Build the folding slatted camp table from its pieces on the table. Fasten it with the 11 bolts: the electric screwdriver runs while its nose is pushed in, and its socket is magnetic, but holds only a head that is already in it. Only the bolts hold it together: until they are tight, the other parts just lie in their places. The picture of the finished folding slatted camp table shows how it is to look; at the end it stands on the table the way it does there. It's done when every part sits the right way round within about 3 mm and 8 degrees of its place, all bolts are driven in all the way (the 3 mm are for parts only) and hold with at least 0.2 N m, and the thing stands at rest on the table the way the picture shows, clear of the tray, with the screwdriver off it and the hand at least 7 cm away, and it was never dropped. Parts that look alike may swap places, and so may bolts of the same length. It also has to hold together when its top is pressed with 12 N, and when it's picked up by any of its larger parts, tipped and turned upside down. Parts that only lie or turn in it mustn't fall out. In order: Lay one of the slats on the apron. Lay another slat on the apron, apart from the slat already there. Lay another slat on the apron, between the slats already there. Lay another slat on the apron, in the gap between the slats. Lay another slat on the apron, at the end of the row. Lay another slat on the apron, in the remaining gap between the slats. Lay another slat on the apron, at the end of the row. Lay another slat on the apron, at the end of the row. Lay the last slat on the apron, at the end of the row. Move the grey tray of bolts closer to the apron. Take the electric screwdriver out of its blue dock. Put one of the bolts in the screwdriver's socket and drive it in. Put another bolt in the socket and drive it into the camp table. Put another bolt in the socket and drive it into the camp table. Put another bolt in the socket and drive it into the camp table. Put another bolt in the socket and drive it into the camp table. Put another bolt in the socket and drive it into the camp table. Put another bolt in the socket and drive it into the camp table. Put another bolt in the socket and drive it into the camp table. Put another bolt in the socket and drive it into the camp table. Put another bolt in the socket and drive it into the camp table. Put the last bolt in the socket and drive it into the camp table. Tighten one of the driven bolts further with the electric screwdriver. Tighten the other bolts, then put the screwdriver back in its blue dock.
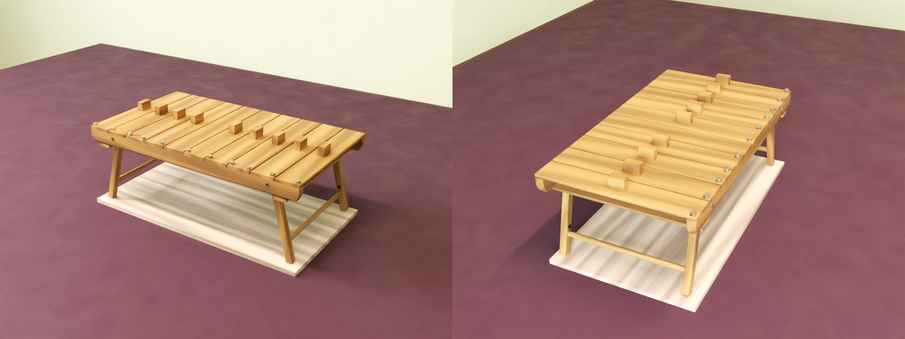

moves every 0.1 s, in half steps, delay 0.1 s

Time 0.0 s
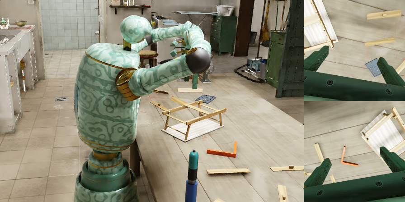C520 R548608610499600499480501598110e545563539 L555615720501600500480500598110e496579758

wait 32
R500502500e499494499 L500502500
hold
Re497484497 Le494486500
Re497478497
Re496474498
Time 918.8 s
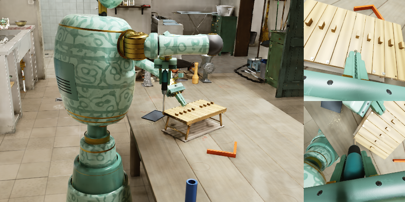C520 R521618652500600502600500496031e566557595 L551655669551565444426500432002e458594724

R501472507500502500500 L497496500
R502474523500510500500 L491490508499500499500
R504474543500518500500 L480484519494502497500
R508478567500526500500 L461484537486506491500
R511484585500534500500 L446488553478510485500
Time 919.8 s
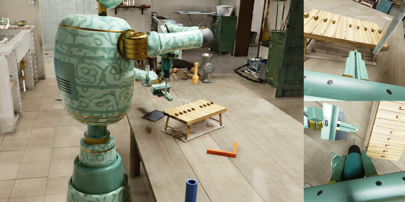C520 R525612684500600501588500453031e560555618 L532655688553531422418498443002e435610730

R503514535501514499500 L477528519483504488500
R501508516501508499500 L488516508492502494500
R498502504
hold
hold
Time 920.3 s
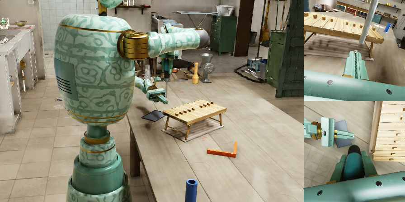C520 R526615691501600501583500444031e556557626 L527659692553518417416499446002e436615724

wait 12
R500500500
R500502500
R501506501
R504510504
R504512507
R501512504
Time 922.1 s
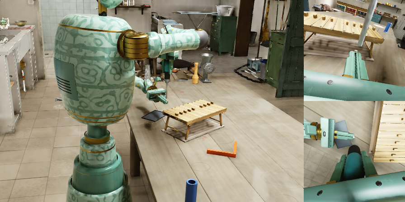C520 R526617692501600501583500444031e556558626 L527660692553518417416499446002e436615724

R499510501 L499498499
R499506499
R499502499501492501500
R501502499501478501500
R500504500500458500500
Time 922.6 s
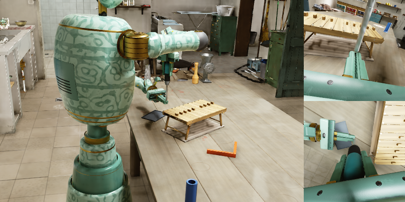C520 R527619693500600501584500446031e556560626 L527660692553518417416499446002e436615724

R497504503500436500500
R494504503500424500500
R494502500500418500500
R496502496501416501500
R497502494501416501500
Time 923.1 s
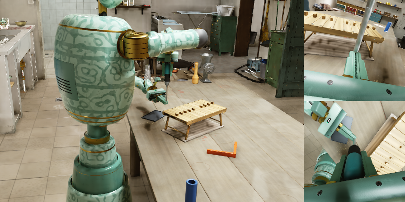C520 R526620693500600501600500509031e556556627 L527660692553519417416499446002e436615724

R500504494501416501500
R502504496499416501500
R501504499499440501500
R499504501499486501500
R497504500500532500500e500516503
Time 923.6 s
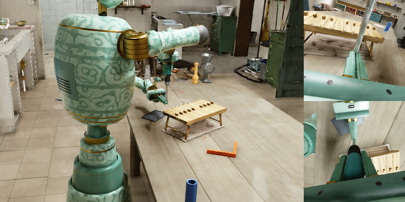C520 R526620693498600501574500567031e556553626 L527660692553519417416499446002e436615724

R494504500500564500500
R494506497500580500500
R496504496501586501500
R499504496501586501500
R499504496500586503500
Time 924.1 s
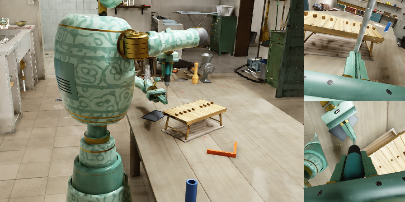C520 R526620693500600502599499513031e556557626 L527660692552519417415499447002e436615724

R499504499500580503500
R497502500499564501500
R497502500499534501500
R499504499500492503500
R499504499500470503500
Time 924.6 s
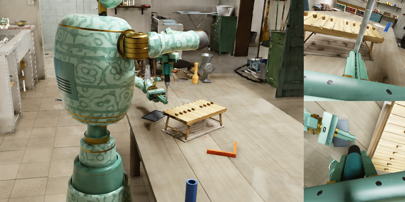C520 R526620693501600502593499462031e556559627 L527660692552518417415499447002e436615724

R499502499500478500500
hold
hold
hold
hold
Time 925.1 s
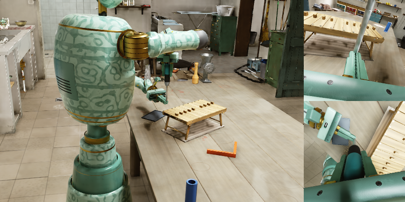C520 R526621693501600502597500476031e556559627 L527660692553518417416499446002e436615724

hold
hold
hold
hold
hold
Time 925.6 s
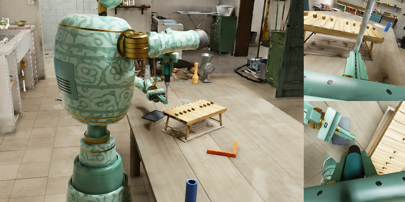C520 R526621693501600502597500476031e556559627 L527660692553518417416499446002e436615724

R500500497 L500496500500500500514
hold
R500500497
hold
hold
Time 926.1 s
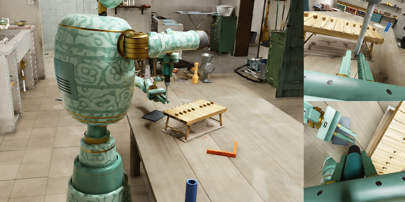C520 R526621693500600502597500476031e556559626 L528659692553518417416499446016e436614724

R500492500
R500486500
R497480500
R497476500
R497482500 L499500499
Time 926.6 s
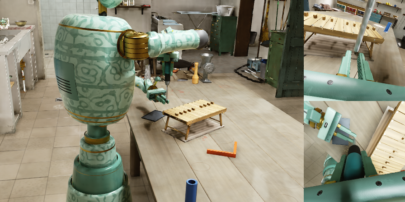C520 R526619693501600502597500476031e556558626 L528659692553518417416499446016e436614724

hold
R499496499
hold
hold
hold
hold
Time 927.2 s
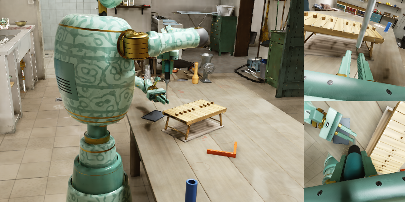C520 R526617693501600502597500476031e556556626 L527660692553518417416499446016e436615724

hold
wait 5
R499496499 L499498501
R500490489500498500500 L491498511
R501484475500496500500 L482496525
R500476450500492500500 L475492543
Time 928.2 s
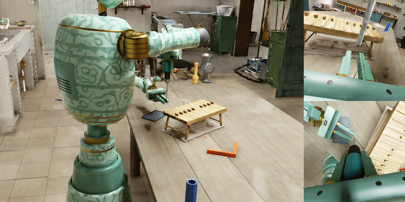C520 R526616691501600502597500477031e556556625 L526659693553519417416499446016e436614724

R501472428499488501500 L469488554
R500478409499484501500 L472488546
R498488398499484501500 L479492530
R498498398499484501500 L491496514
R499504408499486501500
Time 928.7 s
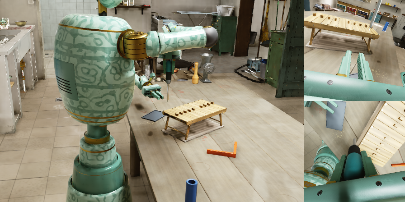C520 R527611669500600502599500489031e563553609 L520657704553519417416499446016e431612729

R498506433497490500500
R496504457497492500500
R496502481
R497500494500500500500
R499498499
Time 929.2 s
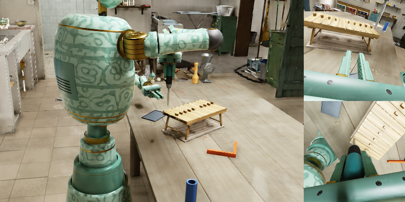C520 R527613657500600501600500497031e566553596 L520657704553518417416499446016e431612729

hold
hold
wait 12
R499500501
R500504503
R501508501
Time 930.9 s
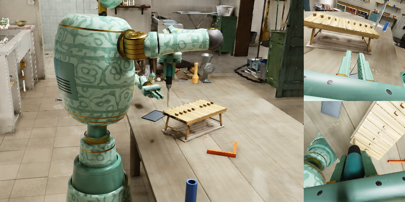C520 R527613657500600501600500496031e566553596 L520657704553518417416499446016e431612729

R501510501
R500510500
R499510501
hold
R499502499
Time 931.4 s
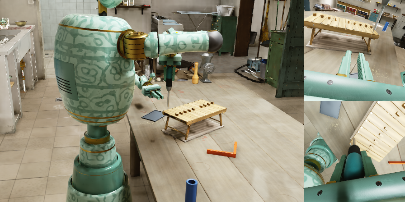C520 R527617658500600501600500496031e566555596 L520657704553518417416499446016e431612729

hold
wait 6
R500498500
R501502501
hold
R499502501
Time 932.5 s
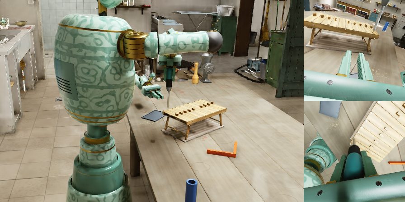C520 R527617658500600501600500496031e566556596 L520657704553518417416499446016e431612729

hold
R497500500
R497500497
R499502496
R500502497
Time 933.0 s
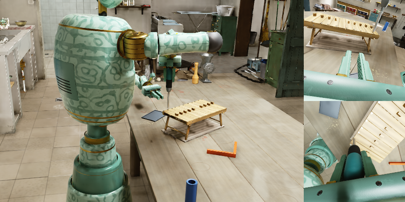C520 R527618658500600502600500496031e566556596 L520657704553518417416499446016e431612729

R501500499
R503500500
R501500501
R499500501
R499502501
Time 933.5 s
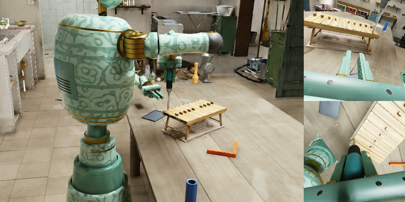C520 R527619658499600502600501496031e566557596 L520657704553518417416499446016e431612729

hold
R499502499
hold
hold
hold
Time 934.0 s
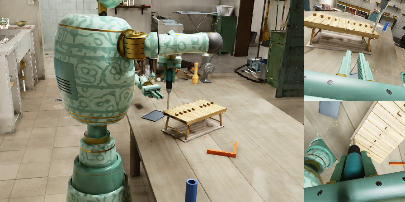C520 R527619658500600501600501496031e566557597 L520657704553518417416499446016e431612729

hold
hold
Re501514499
hold
hold
